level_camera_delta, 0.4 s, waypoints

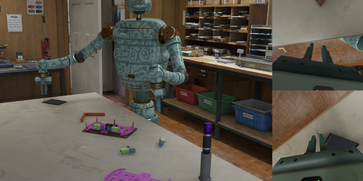R -673 578 2376, 0 100 0, 99 0 12, 13. L 125 518 1773, 8 100 2, -13 -1 99, 28. Base. Camera 626, 0 23 97, 100 -1 0

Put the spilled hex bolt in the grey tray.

R501506497500494500500 L500500500 B500500500
